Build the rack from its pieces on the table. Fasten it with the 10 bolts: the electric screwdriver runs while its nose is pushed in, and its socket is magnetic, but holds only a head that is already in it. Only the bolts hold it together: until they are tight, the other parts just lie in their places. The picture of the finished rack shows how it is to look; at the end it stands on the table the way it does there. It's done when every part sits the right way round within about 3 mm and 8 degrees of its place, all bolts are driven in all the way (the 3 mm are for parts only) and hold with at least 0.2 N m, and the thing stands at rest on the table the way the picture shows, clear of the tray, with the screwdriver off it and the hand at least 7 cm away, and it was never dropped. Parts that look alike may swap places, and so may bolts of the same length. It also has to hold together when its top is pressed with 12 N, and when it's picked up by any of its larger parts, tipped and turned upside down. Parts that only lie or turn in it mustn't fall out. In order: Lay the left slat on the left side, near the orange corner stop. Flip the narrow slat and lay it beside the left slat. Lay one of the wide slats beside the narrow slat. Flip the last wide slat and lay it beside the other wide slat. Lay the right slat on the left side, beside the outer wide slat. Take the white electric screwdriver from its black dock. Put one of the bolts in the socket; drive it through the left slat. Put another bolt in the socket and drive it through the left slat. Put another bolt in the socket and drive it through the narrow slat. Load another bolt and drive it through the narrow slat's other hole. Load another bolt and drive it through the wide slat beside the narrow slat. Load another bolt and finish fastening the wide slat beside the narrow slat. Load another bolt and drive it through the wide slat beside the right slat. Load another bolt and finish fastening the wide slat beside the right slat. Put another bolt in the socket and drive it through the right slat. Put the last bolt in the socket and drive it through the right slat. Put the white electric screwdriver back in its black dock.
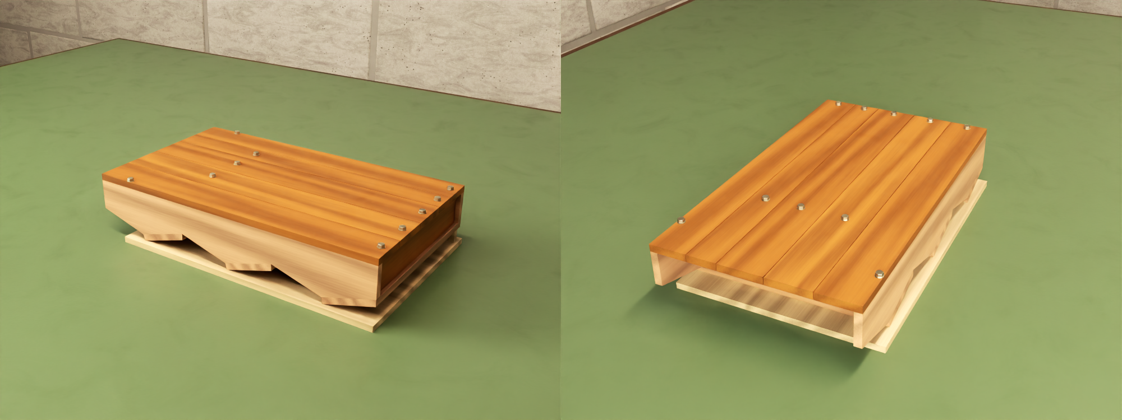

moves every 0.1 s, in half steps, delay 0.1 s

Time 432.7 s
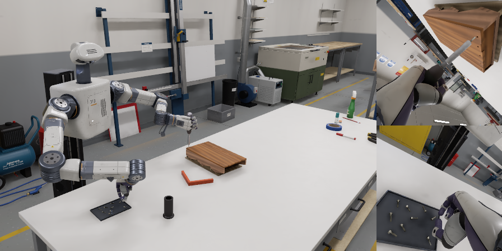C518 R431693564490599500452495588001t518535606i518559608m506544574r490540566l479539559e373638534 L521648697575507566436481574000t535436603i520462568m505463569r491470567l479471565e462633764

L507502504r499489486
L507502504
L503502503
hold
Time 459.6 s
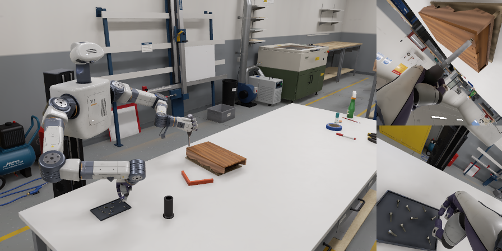C518 R431693564490599500452495588001t518535606i518559608m506544574r490540566l479539559e373638534 L521651699571507570432481571000t535436603i520462568m506464568r491470566l479471565e462634763

hold
Lm500494489
hold
hold
Li500493490
Lm499494488r498490485
hold
hold
hold
hold
Lr499489486
hold
hold
Lm500494489
hold
hold
hold
hold
hold
Lm501494488
hold
hold
hold
hold
Li501493490
Lm500494489
hold
hold
Lr499489487
hold
hold
Lm499494488
hold
Lr498489486
hold
Ll498488482
hold
hold
hold
hold
Lm500494489
hold
hold
hold
hold
hold
Lm501494488l499488481
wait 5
Lm500494489
Lr499489486
hold
hold
R500494500 L500496500i500493490
R500482500 L500490500
R500460500 L499480496m499494489
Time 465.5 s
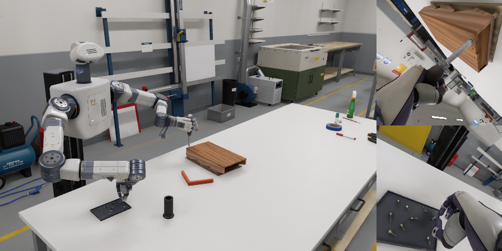C518 R431692564490599500452495588001t518535606i518559608m506544574r490540566l479539559e373638534 L521650699571507570432481571000t535436603i520462568m506464568r491470567l479471565e462634763

R500436500 L498468492
R505414503500504500500 L496452480
R509402508500510500500e506450484 L494438466
R519404515500520500500 L493426448e541492446
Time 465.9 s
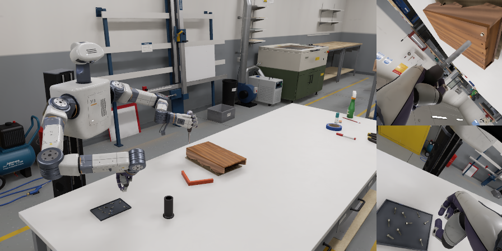C518 R432679564490600500453495588001t518535606i518559608m506544574r490540566l479539559e372635532 L521643696571507570432481571000t535436603i520462568m505464568r491470567l479471565e463633761

R532412524500534500500 L494416435
R544430535500548500500e512478497 L493416427500506500500
R554442543500560500500 L495422420500518500500
R550458544502568499500 L492438417500534500500m500494488
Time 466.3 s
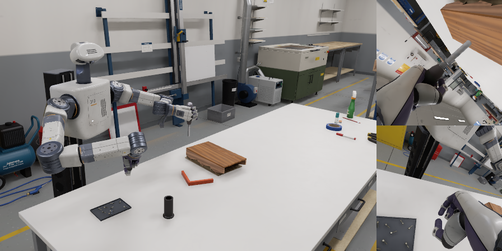C518 R439662570491600502477496597001t518535606i518559608m506544574r490540566l479539559e374627530 L520628683573507568434481573000t535436603i520462568m505464568r491470567l479471565e472632749

R543472540502572499500 L489450414498548499500
R531488528500574500500 L486460408498560499500l498488482
R522502519499574498500 L487470406498568499500
R514508513499574498500 L490474407498574501500i501493490e490476536
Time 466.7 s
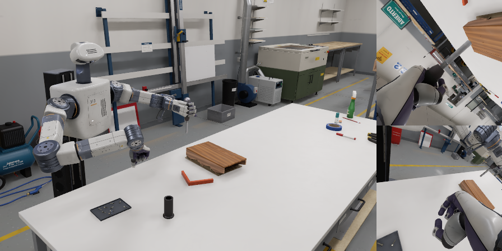C518 R447658577492599506524496597001t518535606i518559608m506544574r490540566l479539559e372626530 L518618665591506540462481590000t535436603i520462568m505464568r491470566l479471565e475629744

R511512509501574498500 L489476412498574501500
R510514507501574498500 L491476419496568501500
R510514507499572498500 L493482427496560501500m501494489
R511512509500572500500 L496486443498546501500r498489487
